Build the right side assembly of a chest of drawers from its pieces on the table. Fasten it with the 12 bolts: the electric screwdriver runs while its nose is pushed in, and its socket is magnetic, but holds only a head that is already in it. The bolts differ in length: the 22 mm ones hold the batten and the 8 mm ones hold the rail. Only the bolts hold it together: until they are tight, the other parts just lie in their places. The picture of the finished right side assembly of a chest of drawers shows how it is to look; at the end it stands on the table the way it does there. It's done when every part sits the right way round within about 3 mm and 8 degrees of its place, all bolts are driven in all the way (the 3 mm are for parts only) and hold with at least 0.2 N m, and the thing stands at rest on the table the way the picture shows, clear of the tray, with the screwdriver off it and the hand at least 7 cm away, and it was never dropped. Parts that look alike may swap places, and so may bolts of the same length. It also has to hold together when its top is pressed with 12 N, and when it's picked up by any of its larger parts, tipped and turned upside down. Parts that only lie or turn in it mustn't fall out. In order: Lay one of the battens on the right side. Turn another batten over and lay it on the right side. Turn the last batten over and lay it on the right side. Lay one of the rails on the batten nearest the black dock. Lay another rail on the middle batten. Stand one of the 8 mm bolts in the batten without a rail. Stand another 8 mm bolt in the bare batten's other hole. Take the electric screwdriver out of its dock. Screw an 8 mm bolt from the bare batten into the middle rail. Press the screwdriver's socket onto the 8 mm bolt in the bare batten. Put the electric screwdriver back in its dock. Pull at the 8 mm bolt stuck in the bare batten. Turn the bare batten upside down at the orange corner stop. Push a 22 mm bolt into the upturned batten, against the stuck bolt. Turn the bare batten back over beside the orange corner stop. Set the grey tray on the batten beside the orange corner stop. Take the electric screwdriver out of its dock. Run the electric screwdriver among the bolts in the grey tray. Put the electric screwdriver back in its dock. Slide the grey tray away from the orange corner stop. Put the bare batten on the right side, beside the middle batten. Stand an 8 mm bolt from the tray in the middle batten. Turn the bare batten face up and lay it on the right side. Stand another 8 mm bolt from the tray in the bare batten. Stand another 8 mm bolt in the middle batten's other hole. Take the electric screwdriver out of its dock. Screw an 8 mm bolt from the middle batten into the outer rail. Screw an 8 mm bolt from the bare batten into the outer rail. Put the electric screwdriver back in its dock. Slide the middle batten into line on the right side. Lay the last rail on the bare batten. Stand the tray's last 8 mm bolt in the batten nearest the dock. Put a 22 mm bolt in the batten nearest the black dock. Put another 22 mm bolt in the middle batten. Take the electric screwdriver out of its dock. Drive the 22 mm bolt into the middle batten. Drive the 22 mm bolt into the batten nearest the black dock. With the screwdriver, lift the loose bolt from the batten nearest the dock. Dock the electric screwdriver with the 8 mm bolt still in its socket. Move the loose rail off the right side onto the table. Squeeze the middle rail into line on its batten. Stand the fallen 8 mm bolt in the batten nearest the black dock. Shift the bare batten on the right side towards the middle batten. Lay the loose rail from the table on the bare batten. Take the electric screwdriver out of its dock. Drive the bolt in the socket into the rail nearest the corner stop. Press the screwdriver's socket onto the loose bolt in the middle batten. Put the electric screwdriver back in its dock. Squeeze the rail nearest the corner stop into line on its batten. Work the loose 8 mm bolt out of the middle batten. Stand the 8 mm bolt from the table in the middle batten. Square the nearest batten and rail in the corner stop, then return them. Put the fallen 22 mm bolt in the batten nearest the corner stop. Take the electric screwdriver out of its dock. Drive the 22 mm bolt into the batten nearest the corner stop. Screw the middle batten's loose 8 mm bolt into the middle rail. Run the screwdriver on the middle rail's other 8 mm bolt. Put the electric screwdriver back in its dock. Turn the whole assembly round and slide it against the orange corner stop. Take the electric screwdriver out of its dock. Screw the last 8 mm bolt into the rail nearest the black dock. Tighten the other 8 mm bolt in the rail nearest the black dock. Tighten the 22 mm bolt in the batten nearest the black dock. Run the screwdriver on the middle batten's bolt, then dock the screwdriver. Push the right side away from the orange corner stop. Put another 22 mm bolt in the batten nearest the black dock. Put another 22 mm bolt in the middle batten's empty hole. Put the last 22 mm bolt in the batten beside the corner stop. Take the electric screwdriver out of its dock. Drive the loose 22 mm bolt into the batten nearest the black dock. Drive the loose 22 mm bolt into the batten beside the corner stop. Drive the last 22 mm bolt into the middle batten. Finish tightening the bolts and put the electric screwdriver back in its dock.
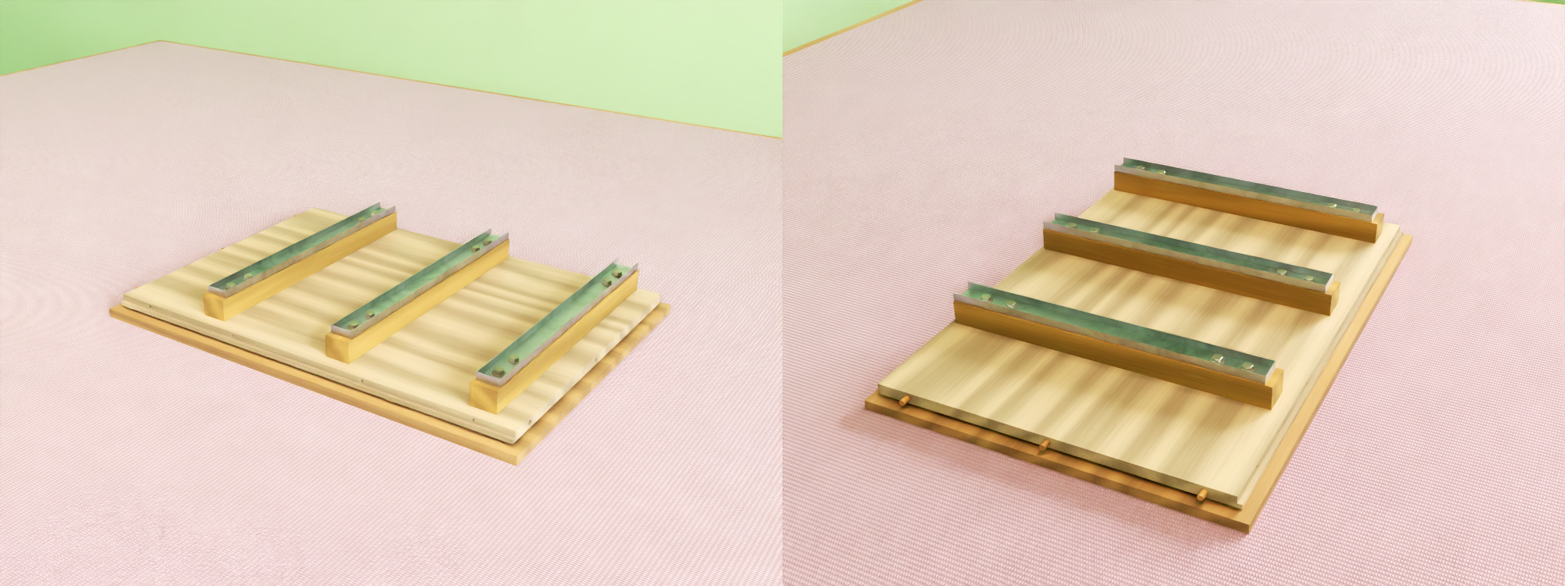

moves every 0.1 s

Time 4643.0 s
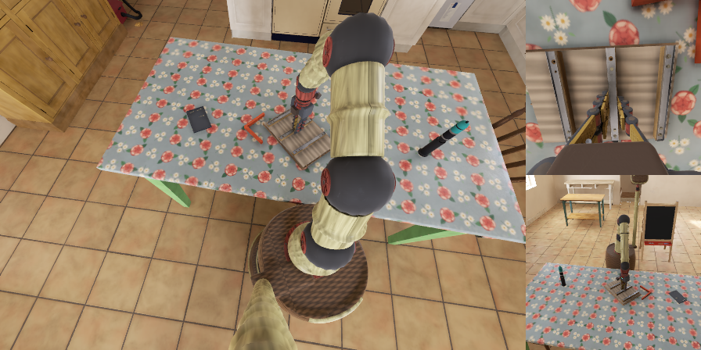C566 R541706405500600500442500582016e541560334

hold
hold
hold
hold
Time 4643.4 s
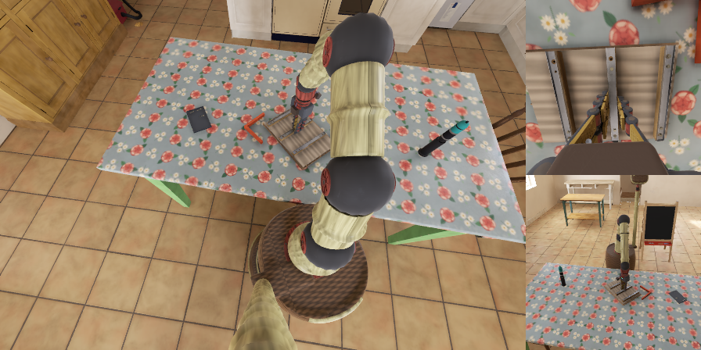C566 R541706405500600500442500582016e541560334

hold
hold
hold
hold
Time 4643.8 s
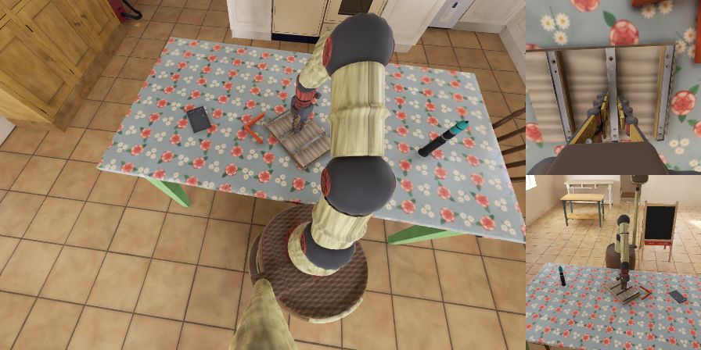C566 R541706405500600500442500582016e541560334

hold
hold
hold
hold
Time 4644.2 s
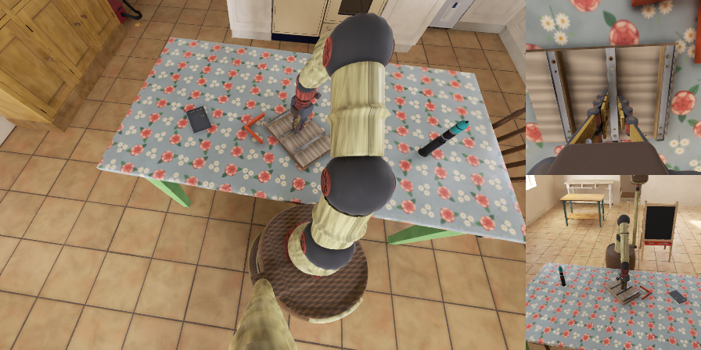C566 R541706405500600500442500582016e541560334

hold
hold
hold
hold
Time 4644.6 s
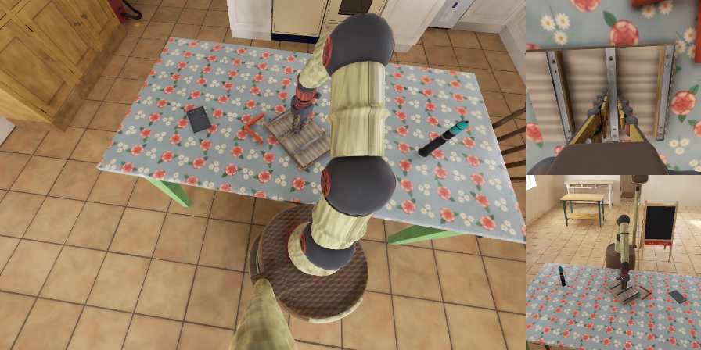C566 R541706405500600500442500582016e541560334

hold
hold
hold
hold
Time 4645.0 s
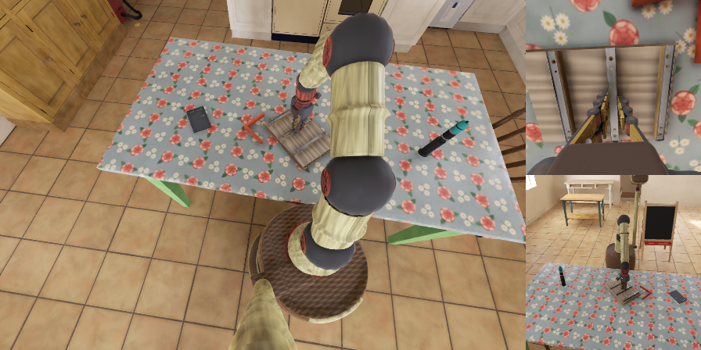C566 R541706405500600500442500582016e541560334

hold
R499501499
R498501499
R497501499501499501500
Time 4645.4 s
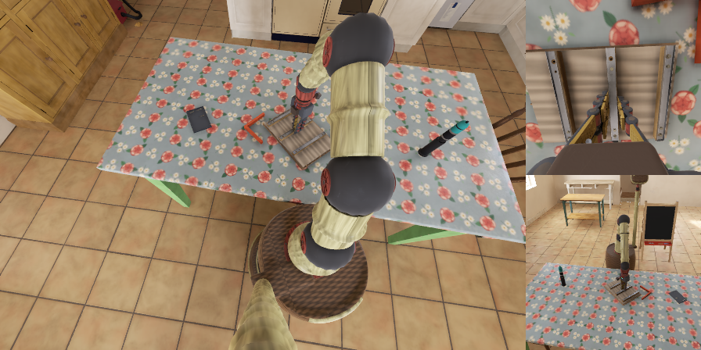C566 R541706405500600501442500582016e541560334

R495500499501498501500
R493500498500497500500
R490500498500496500500
R489500498500495501500
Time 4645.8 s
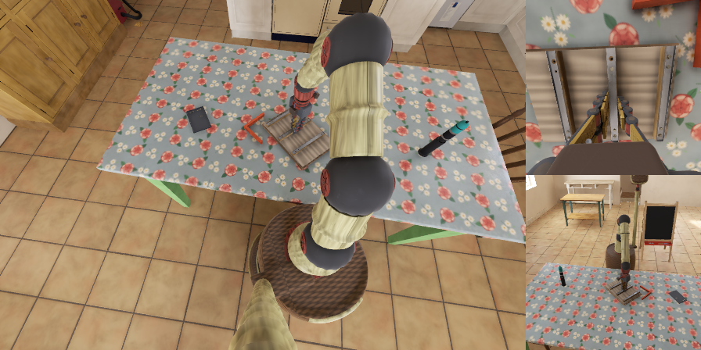C566 R539706405501600501440500580016e540559334

R489500497501495501500
R488500497501495501500
R488500497500495501500
R488500497
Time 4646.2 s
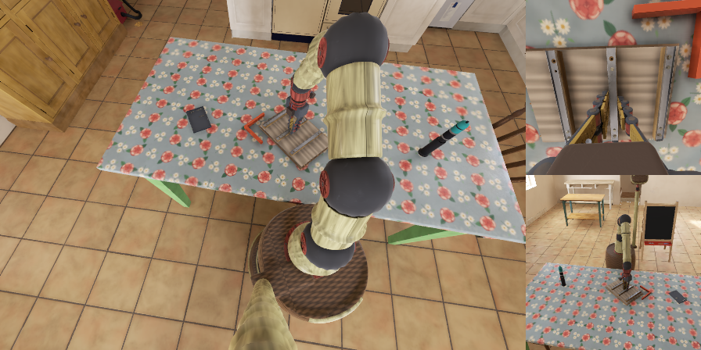C566 R535706404500600501436499577016e538559333

R488500497499496501500
R488500498
R488500498
R487500498
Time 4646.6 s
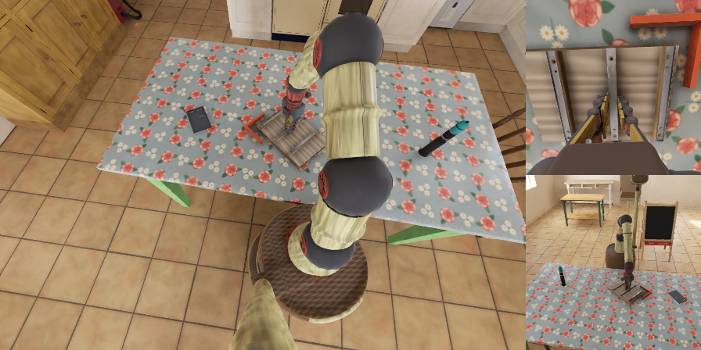C566 R531706404500600501433499575016e536559333

R487500498
R488500498
R490500498
R491500498
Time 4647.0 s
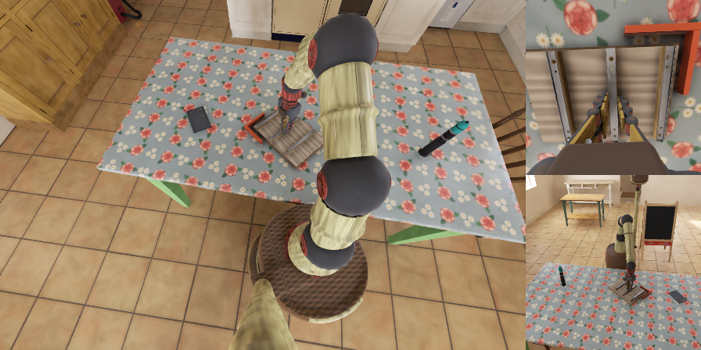C566 R527706404500600501433499574016e534559333

R492500498
R493500498
R495500499
hold
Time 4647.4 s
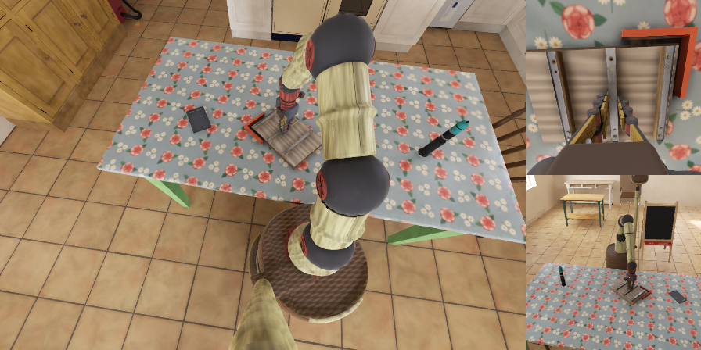C566 R525706404500600501433499574016e533560334

hold
hold
hold
hold
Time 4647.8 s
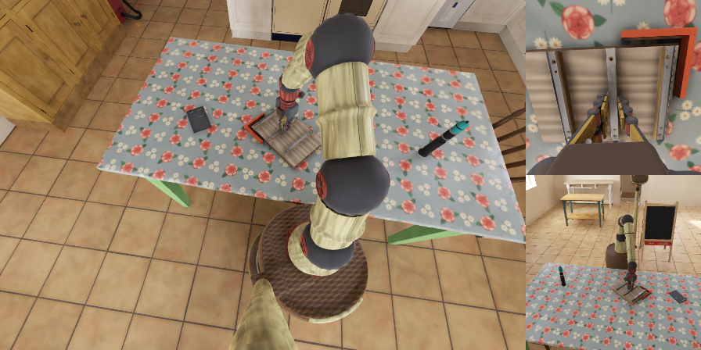C566 R525706404500600500433500574016e533560334

R498500499501500500500
hold
hold
hold
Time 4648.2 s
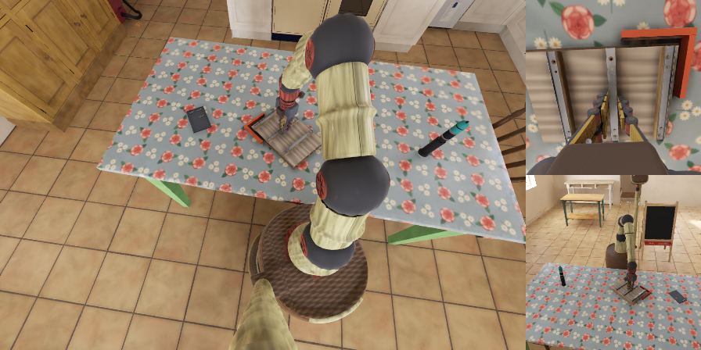C566 R525706404500600501433499574016e533560334

hold
hold
hold
hold
